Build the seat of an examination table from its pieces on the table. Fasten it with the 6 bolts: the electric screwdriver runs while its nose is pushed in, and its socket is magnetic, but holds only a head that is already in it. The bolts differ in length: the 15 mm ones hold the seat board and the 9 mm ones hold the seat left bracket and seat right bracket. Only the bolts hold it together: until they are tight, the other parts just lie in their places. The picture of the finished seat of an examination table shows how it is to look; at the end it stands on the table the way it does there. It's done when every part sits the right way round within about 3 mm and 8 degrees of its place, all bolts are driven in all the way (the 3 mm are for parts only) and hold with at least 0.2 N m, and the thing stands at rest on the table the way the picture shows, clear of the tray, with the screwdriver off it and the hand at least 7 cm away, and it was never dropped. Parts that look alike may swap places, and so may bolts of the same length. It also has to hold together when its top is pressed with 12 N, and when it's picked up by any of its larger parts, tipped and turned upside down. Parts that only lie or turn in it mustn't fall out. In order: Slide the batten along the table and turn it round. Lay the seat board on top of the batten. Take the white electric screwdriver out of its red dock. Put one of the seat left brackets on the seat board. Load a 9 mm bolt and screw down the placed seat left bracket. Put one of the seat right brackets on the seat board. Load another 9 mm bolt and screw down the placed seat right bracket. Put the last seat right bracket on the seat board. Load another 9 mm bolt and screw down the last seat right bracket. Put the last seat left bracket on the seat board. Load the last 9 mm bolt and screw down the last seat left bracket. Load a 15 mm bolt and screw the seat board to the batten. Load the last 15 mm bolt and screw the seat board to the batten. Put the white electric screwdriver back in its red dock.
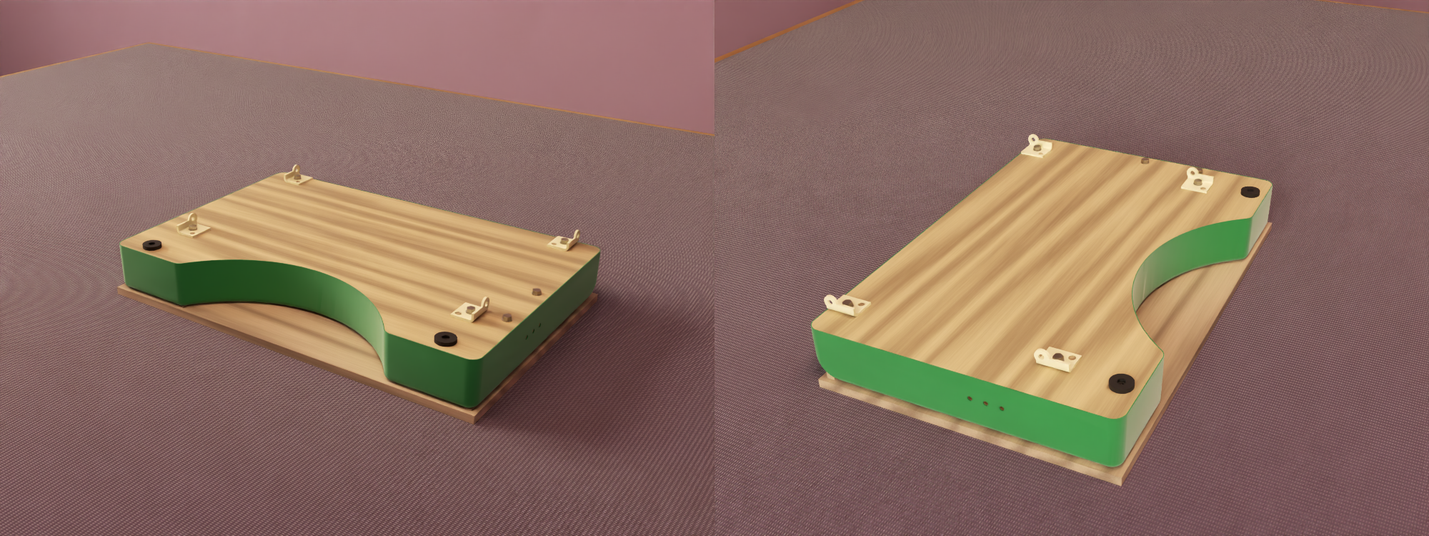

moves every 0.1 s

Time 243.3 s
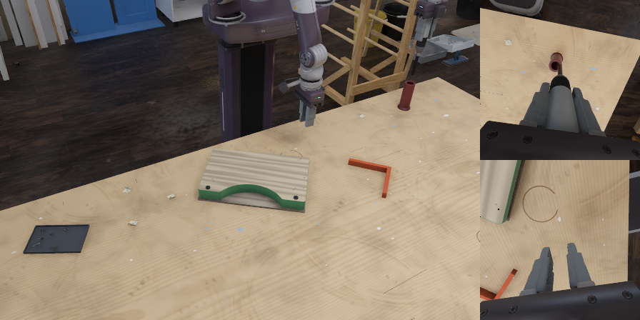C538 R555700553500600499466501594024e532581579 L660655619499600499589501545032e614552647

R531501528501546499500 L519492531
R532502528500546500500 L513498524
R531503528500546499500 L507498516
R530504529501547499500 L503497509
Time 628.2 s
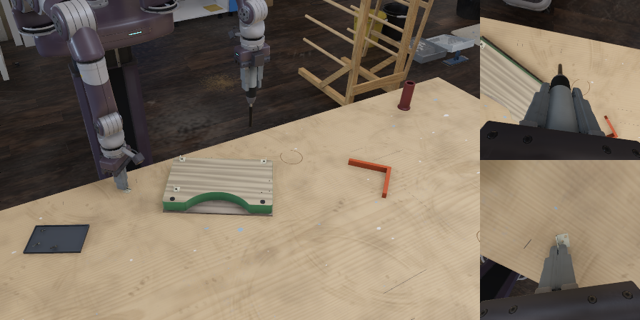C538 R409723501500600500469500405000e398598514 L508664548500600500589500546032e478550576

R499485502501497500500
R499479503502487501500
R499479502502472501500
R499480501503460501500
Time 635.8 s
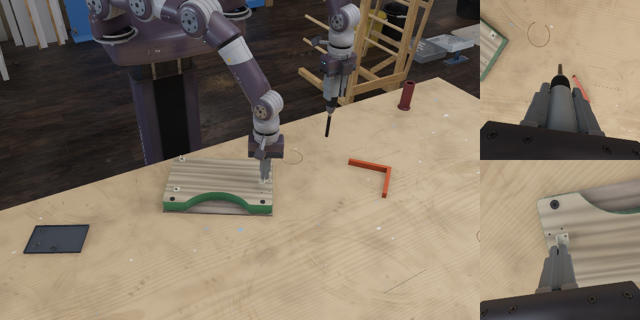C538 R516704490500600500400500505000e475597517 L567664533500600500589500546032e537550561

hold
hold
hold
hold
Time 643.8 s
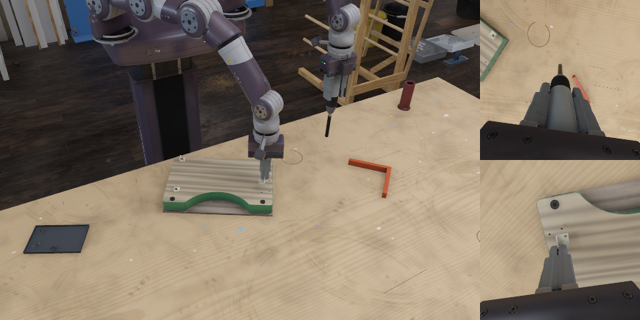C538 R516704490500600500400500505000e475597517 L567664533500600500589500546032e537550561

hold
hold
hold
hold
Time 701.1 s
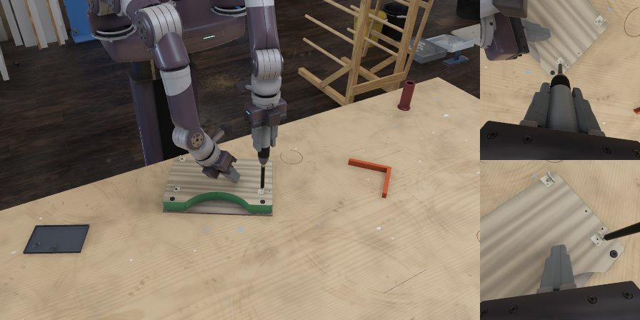C538 R496708493551582526576471442000e453595497 L515672483500600499589500546032e505565532

hold
L499500502
L498504504
L498505505499500499500
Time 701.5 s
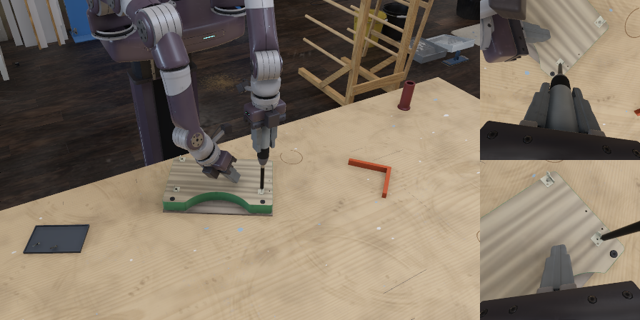C538 R496708493551582526576471442000e453595497 L514674483500600499589500546032e505565531

L498503504
L499500502500500500500
hold
hold
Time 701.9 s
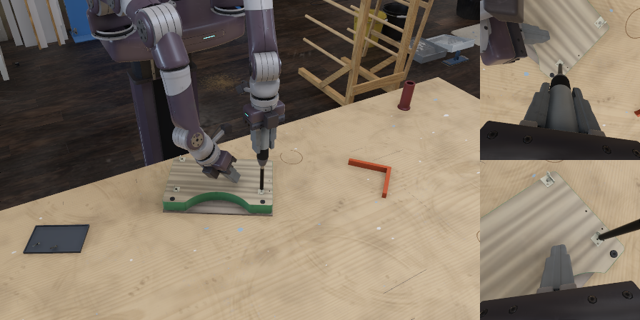C538 R496708493551582526576471442000e453595497 L514674484501600499589500546032e505565531

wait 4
L499499501
L499501501
L500501501
L500501501
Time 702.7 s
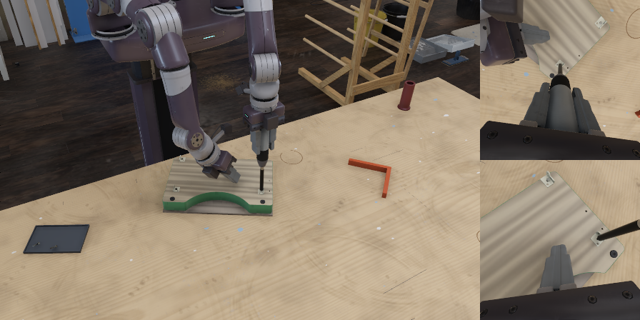C538 R496708493551582526576471442000e453595497 L514675484501600499589500546032e505566531

L500501501
hold
L499500501
L499501501
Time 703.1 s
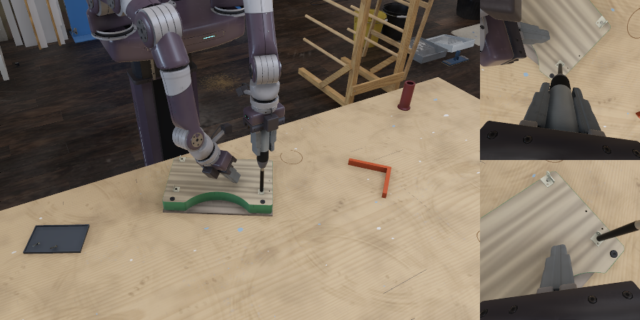C538 R496708493551582526576471442000e453595497 L514676484501600499589500546032e505567531

L500501501
L500501501
R500500501
hold
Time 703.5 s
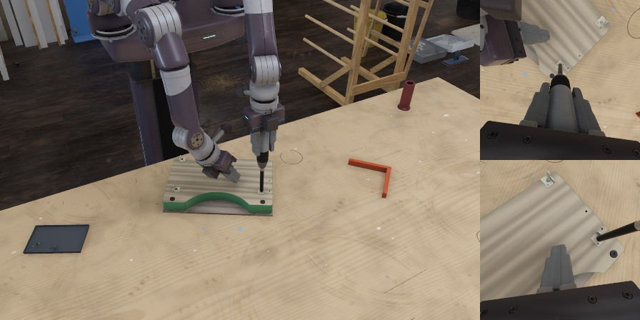C538 R496708493551582526576471442000e453595497 L514676484501600499589500546032e505567531

hold
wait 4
L500500501
L501500500
hold
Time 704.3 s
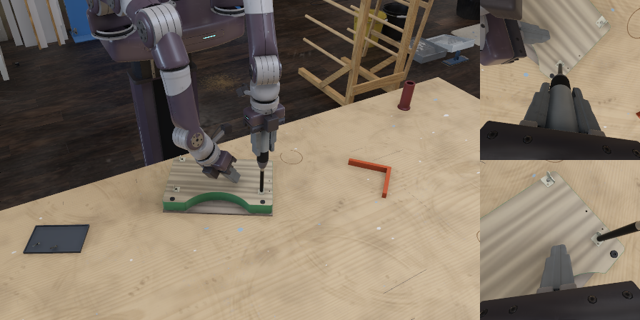C538 R496708493551582526576471442000e453595497 L514676483500600499589500546032e505567531

hold
L499501502
L498501503
hold
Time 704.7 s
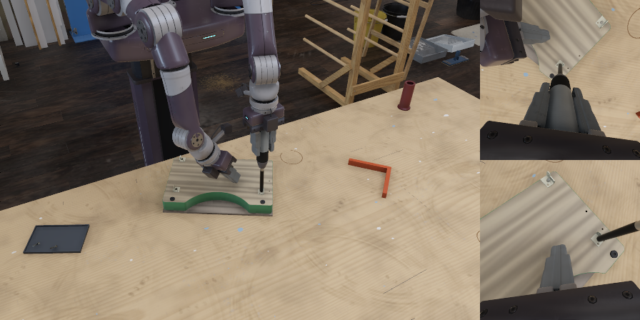C538 R496708493551582526576471442000e453595497 L514676484501600498589500546032e505567531

hold
L500500501
L500501500
L500502500
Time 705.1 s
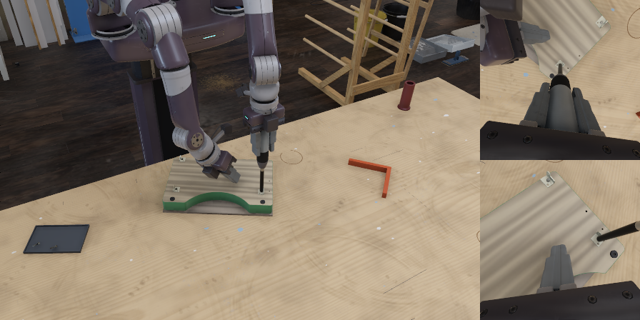C538 R496708493551582526576471442000e453595497 L514676483501600499589500546032e505567531

L500504501
L500504502
L500504502
hold
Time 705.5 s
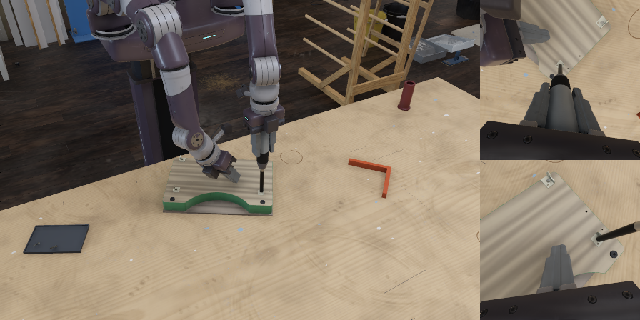C538 R496708493551582526576471442000e453595497 L514677484501600499589500546032e505568530

L500503502
hold
L500503502
hold
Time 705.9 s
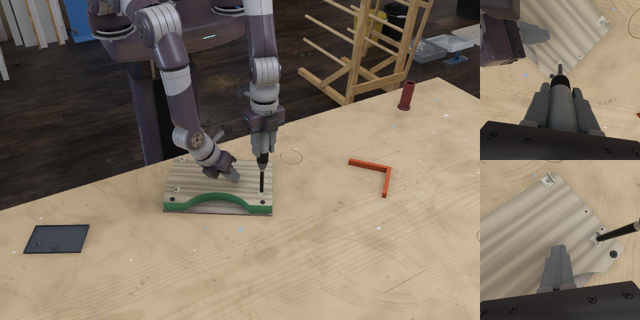C538 R496708493551582526576471442000e453595497 L514677484501600499589500546032e505568530

hold
L499503501
hold
hold
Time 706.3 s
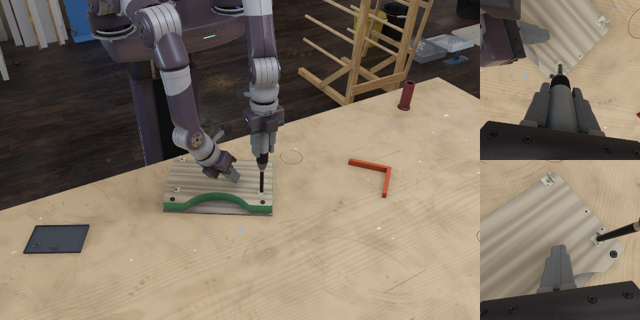C538 R496708493551582526576471442000e453595497 L514678484501600499589500546032e505568530

L500503502
hold
hold
hold
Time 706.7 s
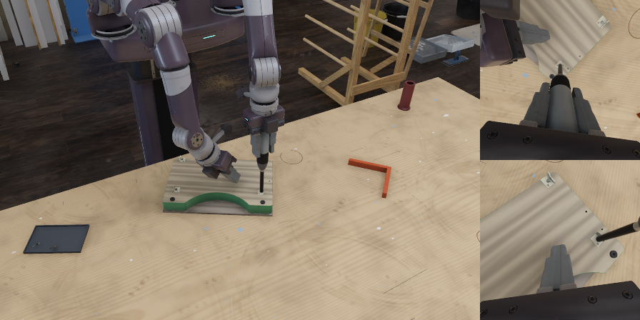C538 R496708493551582526576471442000e453595497 L514678484501600499589500546032e505568530

L500502502
hold
L501503502
hold
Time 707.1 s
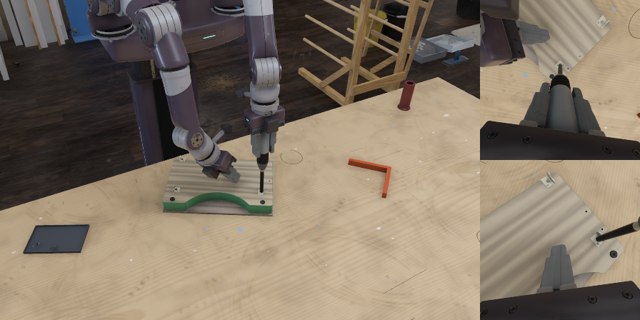C538 R496708493551582526576471442000e453595497 L514678484500600499589500546032e505568530

L500503501
hold
L500503502
hold
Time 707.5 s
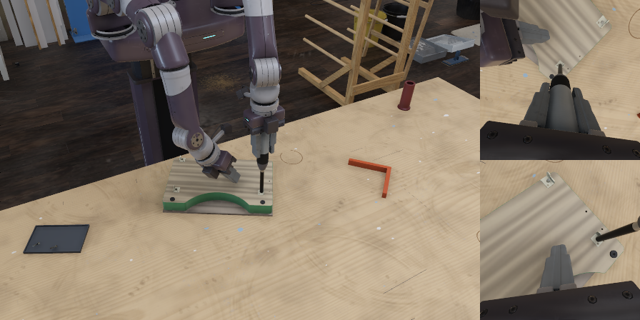C538 R496708493551582526576471442000e453595497 L514678484500600499589500546032e505568530

hold
hold
hold
L500503502
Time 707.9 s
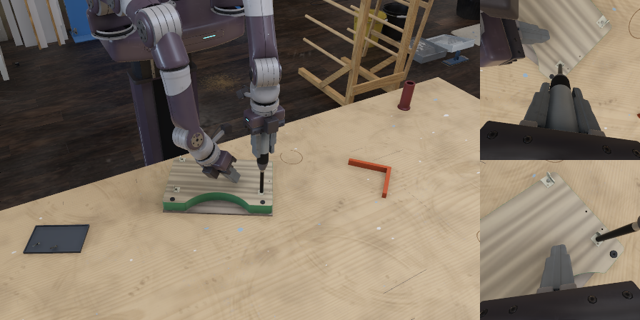C538 R496708493551582526576471442000e453595497 L514678484500600499589500546032e506568530

hold
hold
L500503502
hold
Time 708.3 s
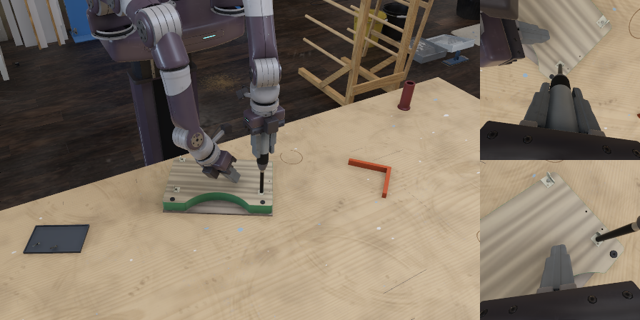C538 R496708493551582526576471442000e453595497 L514678484500600498589500546032e505568530

hold
hold
hold
hold
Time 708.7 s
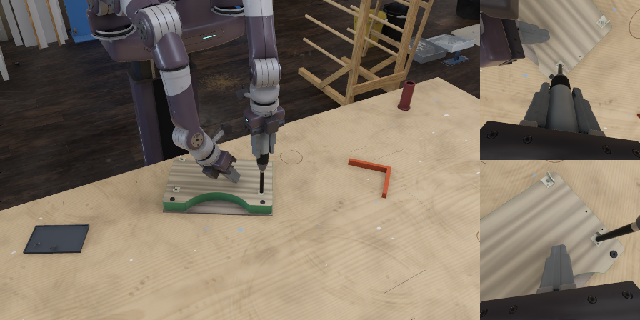C538 R496708493551582526576471442000e453595497 L514678484501600499589500546032e505569530

hold
hold
hold
L500499501
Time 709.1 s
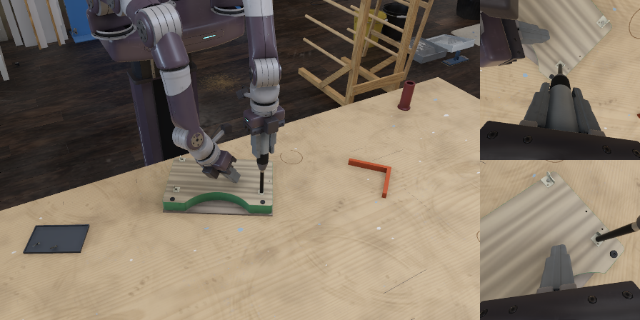C538 R496708493551582526576471442000e453595497 L514678484500600499589500546032e505569530

L500495501
hold
hold
hold
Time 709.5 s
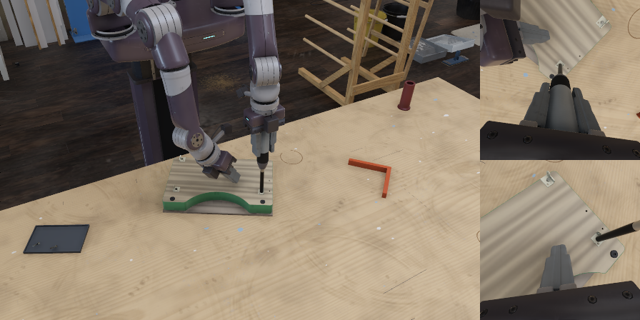C538 R496708493551582526576471442000e453595497 L514677484500600499589500546032e505568531

hold
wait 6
R500500501
R502504502500499500500
R503507503
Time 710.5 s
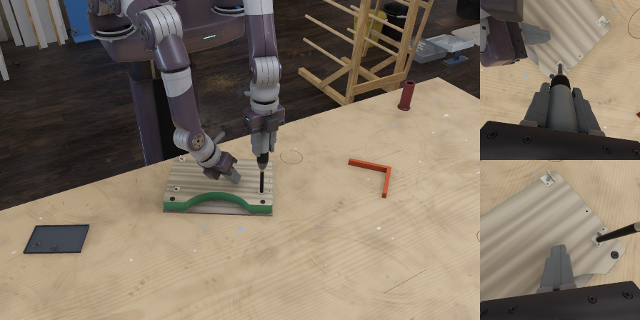C538 R497710493550582527577472443000e453596497 L514677484501600499589500546032e505568531

R502507503
R501503501
R500501501
hold
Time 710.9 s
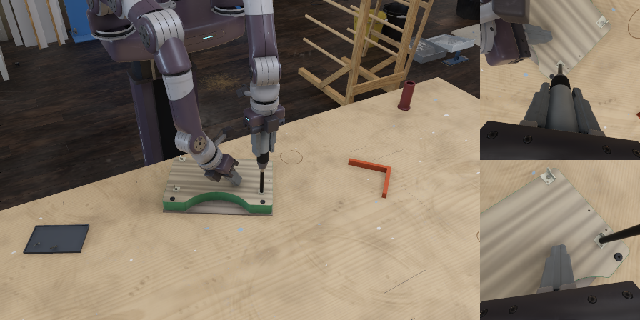C538 R498711493550582527577471443000e454599497 L514677484500600499589500546032e505568531

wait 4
L500498501
hold
L500496501
L500495501
L500494501
L500494501
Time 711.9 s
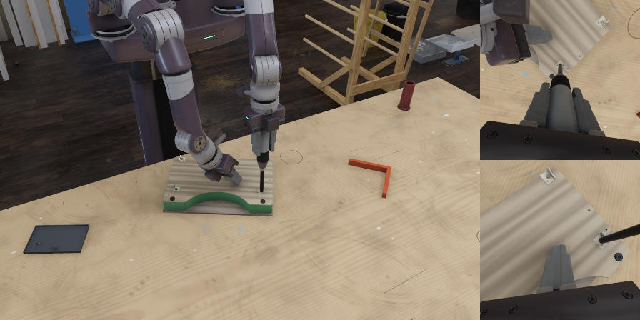C538 R498711493550582527577471443000e454598497 L514676484500600498589500546032e505567531

L500494501
L500494501
L500494501
L500494501
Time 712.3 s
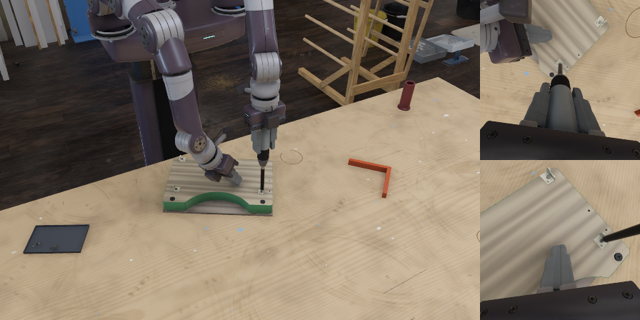C538 R498711493550582527577472443000e454599497 L515674484501600499589500546032e505566531

hold
L499497501
hold
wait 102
R498492500 L500491502
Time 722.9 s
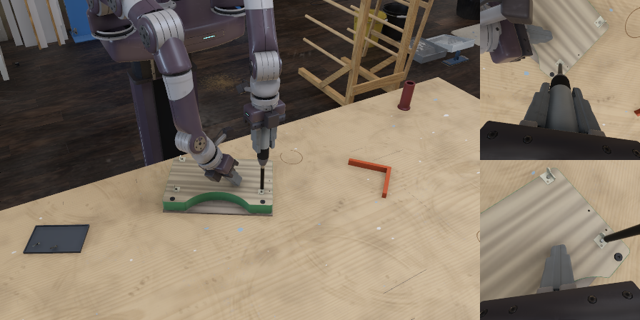C538 R498711493550582527577471443000e454599497 L514674484501600499589500546032e505565531

R495480499500500500514 L499480502
R485474495500501501512 L504474507
R471476490500502503500 L511476517
R461484484500503505500 L519484527
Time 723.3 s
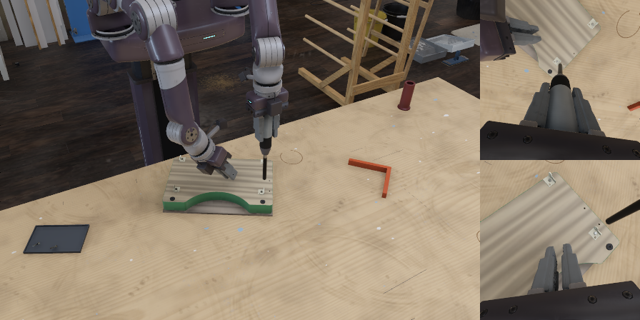C538 R491702490549583525576473441012e450589495 L517665487501600498589500546032e506558536

R456494480500503506500 L525493534501500500500
R453500480499504507500 L529499536
R451501480499504508500 L530500537501500501500
R451500481499504508500 L527499534
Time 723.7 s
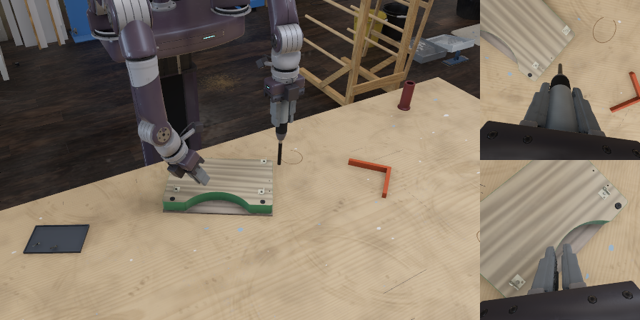C538 R471701482543588522575479437012e437585489 L529664501500600499589501546032e514551542

R452499482499505508500 L523497530501500500500
R451500481499505508500 L517498524
R450502481498504507500 L512499516
R450502482498504507500 L508499509
